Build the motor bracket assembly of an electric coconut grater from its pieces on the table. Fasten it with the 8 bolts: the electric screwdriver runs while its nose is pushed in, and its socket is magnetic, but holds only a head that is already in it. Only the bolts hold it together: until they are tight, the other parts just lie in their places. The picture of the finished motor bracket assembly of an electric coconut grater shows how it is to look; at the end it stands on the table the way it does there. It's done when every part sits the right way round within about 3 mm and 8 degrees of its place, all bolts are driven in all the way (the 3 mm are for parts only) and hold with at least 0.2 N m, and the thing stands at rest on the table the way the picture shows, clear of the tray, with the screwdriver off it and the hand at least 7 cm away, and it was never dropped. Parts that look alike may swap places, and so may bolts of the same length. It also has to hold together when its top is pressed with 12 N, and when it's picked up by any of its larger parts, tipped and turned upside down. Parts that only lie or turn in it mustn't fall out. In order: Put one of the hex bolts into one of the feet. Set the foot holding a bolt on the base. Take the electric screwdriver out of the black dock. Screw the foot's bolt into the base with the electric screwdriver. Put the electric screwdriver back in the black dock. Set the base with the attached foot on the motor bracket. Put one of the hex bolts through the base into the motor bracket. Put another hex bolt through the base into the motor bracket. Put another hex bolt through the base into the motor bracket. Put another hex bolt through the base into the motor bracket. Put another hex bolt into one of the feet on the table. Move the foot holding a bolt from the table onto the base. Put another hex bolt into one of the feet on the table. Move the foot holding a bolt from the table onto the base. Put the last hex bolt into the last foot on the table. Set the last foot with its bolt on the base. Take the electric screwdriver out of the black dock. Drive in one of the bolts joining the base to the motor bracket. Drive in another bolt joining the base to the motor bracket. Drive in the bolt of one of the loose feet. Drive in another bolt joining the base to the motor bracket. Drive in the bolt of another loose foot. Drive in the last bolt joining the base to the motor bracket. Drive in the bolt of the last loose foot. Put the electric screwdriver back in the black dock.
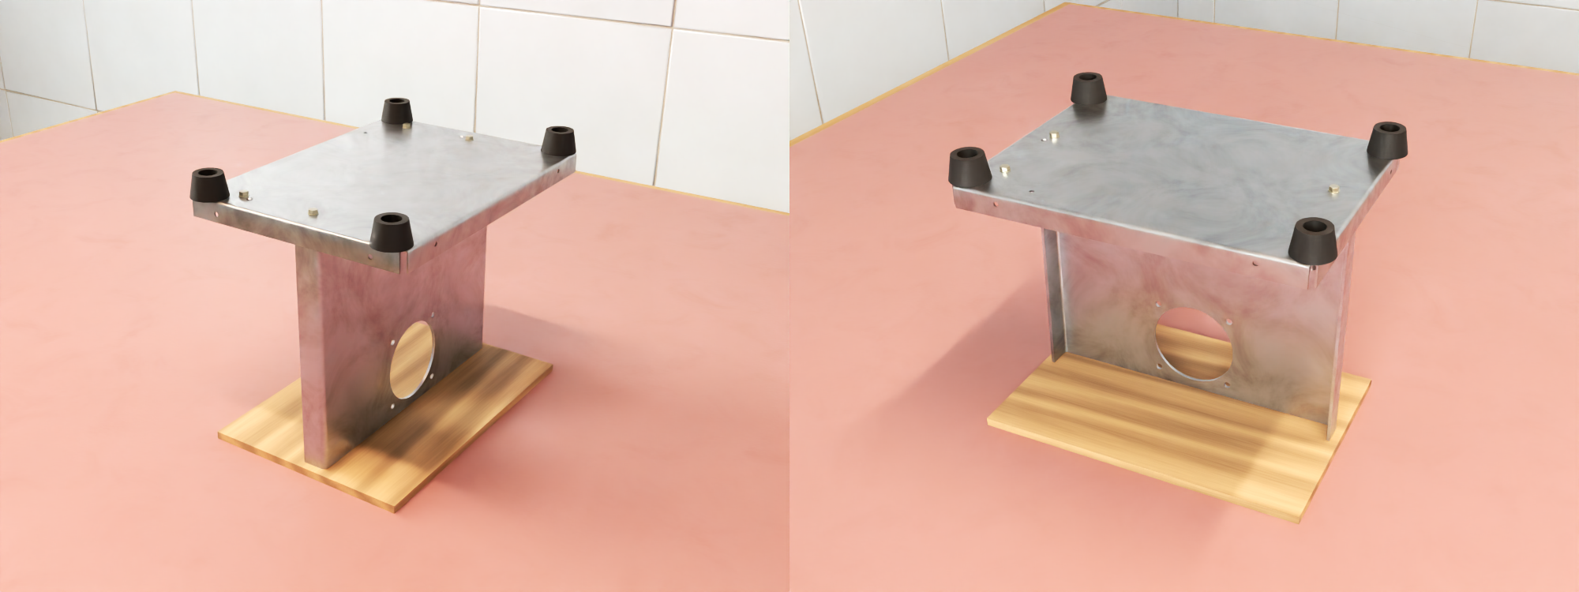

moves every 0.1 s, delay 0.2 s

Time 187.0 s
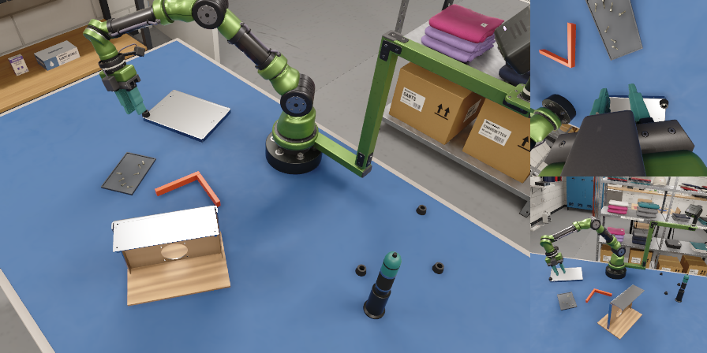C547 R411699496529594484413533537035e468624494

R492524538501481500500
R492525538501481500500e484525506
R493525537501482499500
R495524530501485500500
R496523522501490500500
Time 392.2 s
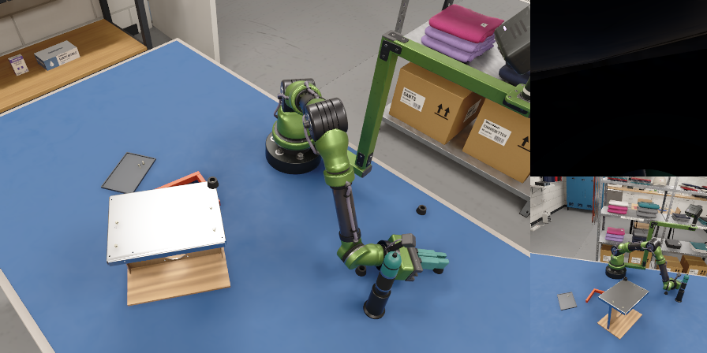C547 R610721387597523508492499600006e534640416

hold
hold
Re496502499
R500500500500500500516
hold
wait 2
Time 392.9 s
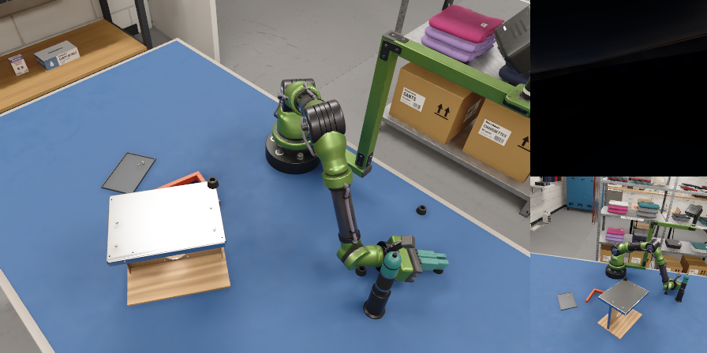C547 R610721387597523507492500600006e533641416

hold
hold
hold
hold
hold
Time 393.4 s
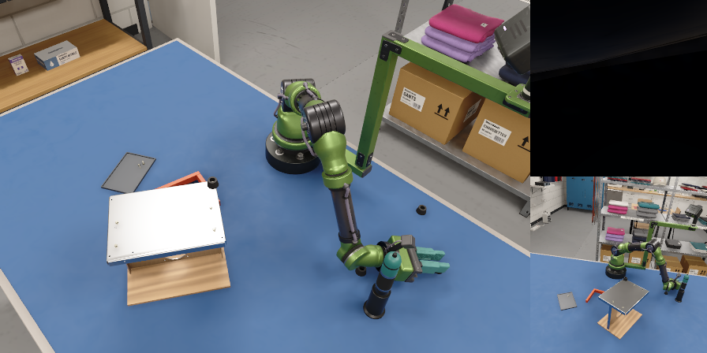C547 R610721387597523508492500600022e533641416

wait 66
R500498500
R501493500
R499487503500499501504
R494481510500499504500
R490481515499499508505
R489484517499500512500
R491489515499499515503
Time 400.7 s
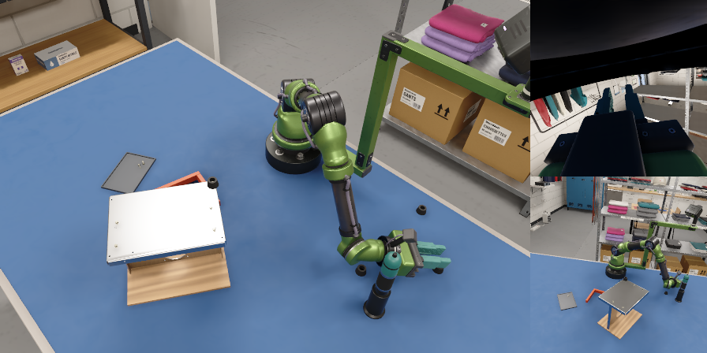C547 R608715390596527508492499600027e533631421

R493493510499499517500e505472525
R495496506499499518503e503478522
R497499503499500518500e503482520
R499501501499500518504e506487516
R500504498498500518500e509491513
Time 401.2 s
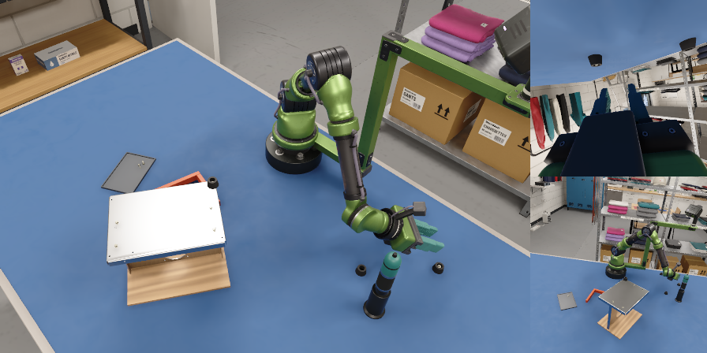C547 R604711395584554508491499600033e535617434

R501506496498499519503e512494510
R502507495499500519500e514498507
R504507494499500518500
R504508494499500518500
R504508494499500518500
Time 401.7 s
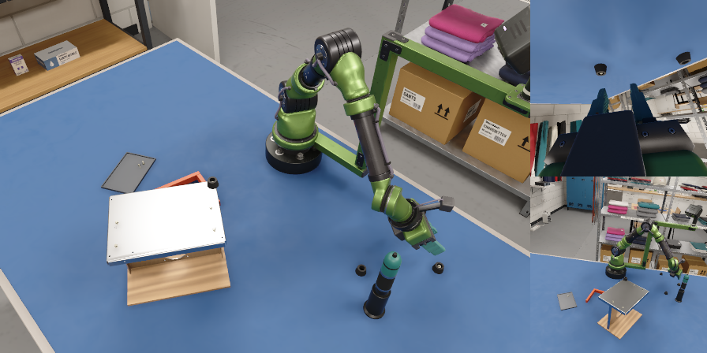C547 R605714394558581506490499600040e542615439

R503507493498501518500
R503507493498501519505
R503507492498500519500e504515485
R503507492498500519500e505518482
R502507492498500518497e508521482
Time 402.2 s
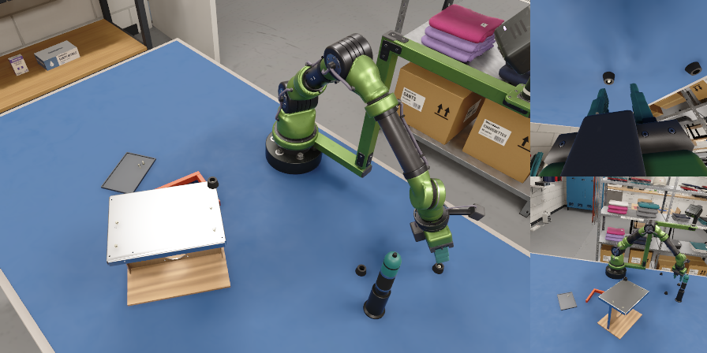C547 R607718390528596504491499600045e545620434

R502507493498500517500e509522483
R501507494498500514500e508521485
R501509496499500509507e505518488
R500512498499500505500
R500511500e500508494
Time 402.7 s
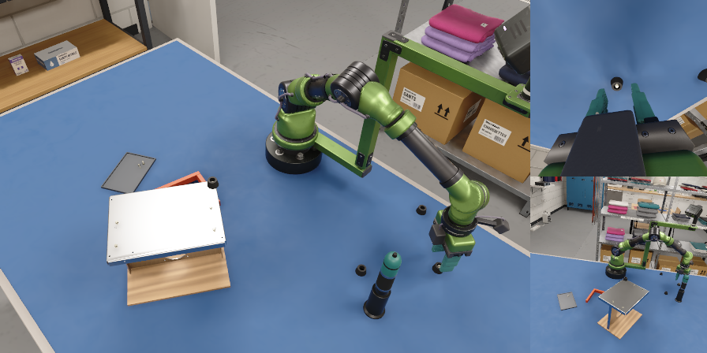C547 R608722387502600501491499600042e549631426

hold
hold
R500500500
hold
hold
hold
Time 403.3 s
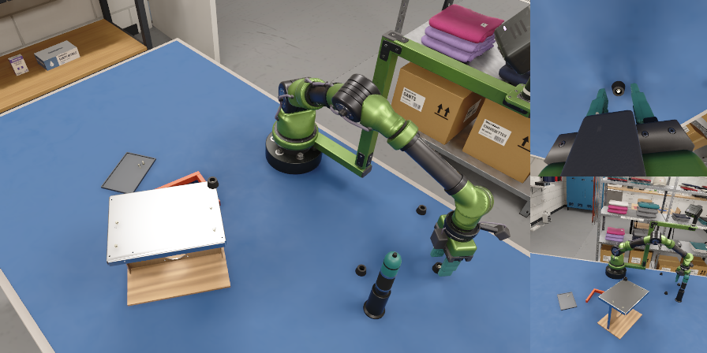C547 R608725387500600500491500600042e549633424

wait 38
R500502500
R500505500
R500508500e498507495
R500510500
R500508500
hold
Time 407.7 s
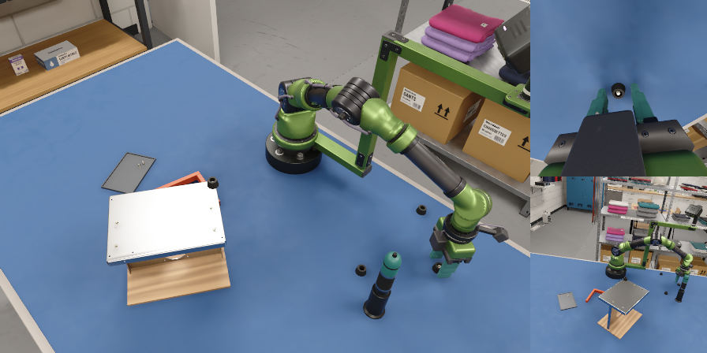C547 R608728387500600500491500600042e549635423

hold
R500500499500500500460
R500500499500500500460
R500500500500500500460
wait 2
R500500500500500500469
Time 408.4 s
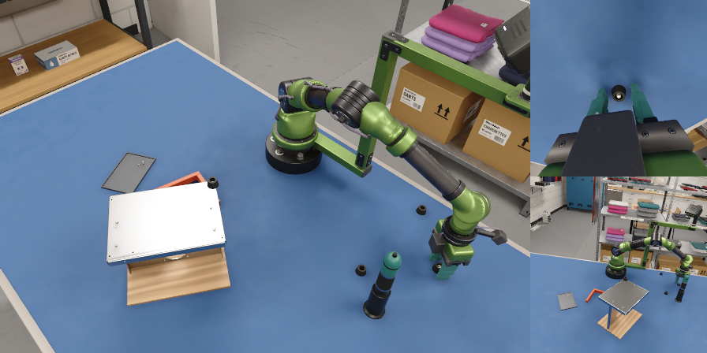C547 R608728387500600500491500600025e549635423

hold
hold
hold
hold
hold
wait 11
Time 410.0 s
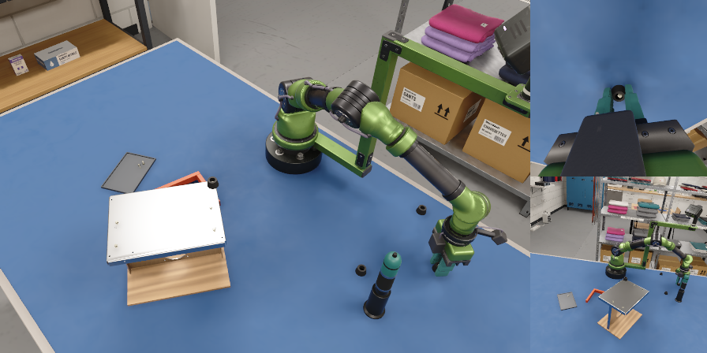C547 R608728387500600500491500600023e549635423

hold
hold
hold
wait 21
R500499500
R500494500e495500498
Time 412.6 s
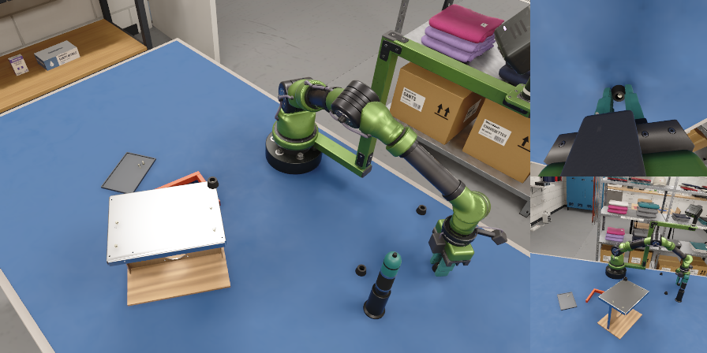C547 R608728387500600500491500600023e549635423

R499488500
R493480501500501500500
R486474502500502500500
R472475502500504500500
R460479502501506500500e468476511
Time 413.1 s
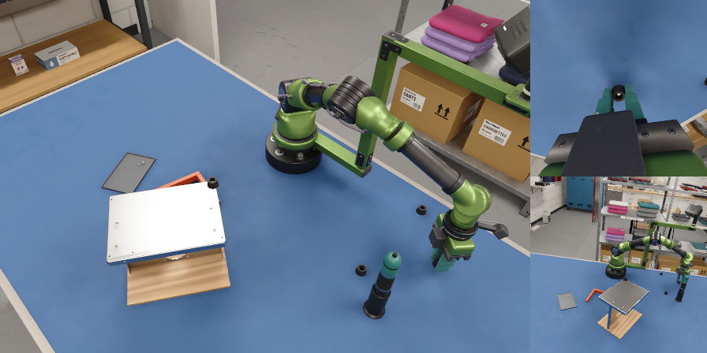C547 R605720387500600500492500600023e545631424

R453480502501506500500
R452479502501506500500
R451479501500506501500
R451480501500505501500
R450481500501504500500
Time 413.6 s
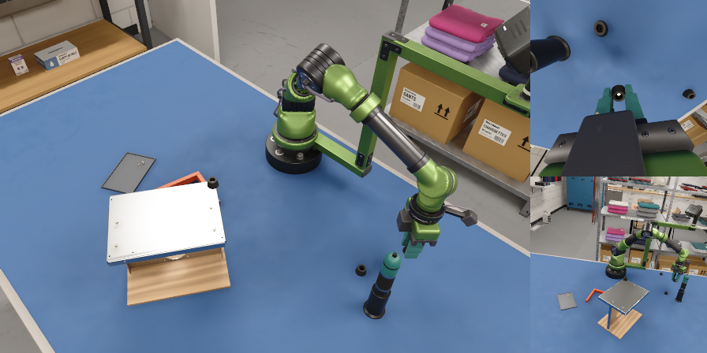C547 R579708388500600500504500600023e528617433

R450481498501504500500e474485522
R450480496500504501500
R451480495500503501500
R452480494501503500500
R452481493
